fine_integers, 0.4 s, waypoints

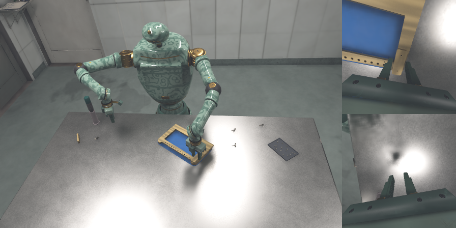R 441 -299 110, 0 1 -100, 94 35 0, 26. L 656 265 41, 0 0 -100, 55 83 0, 34. Base. Camera 1657 405 1282, -72 -18 -66, -15 98 -11
44076,-29941,10997,-17884,-25785,-86,2620,65560,26499,4122,-9058,-30067,5,3438,0,0,0

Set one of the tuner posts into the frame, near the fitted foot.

44071,-29929,10998,-17885,-25782,-87,2620,65619,26487,8029,-9063,-30057,11,3438,3,-2,-2
